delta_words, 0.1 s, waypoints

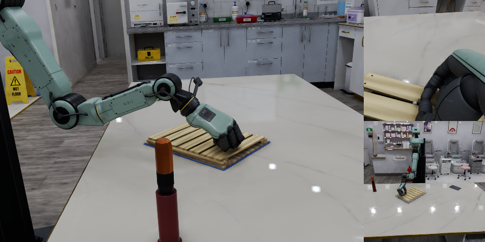R 128 423 1009, 37 88 30, 68 -3 -73, 0, tips 22 49 129, 25 64 131, 8 53 80, -13 50 71. Base. Camera 445, -2 32 95, 100 5 0

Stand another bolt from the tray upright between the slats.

Rt500496500i499504500m500500502r500499502 B500500500
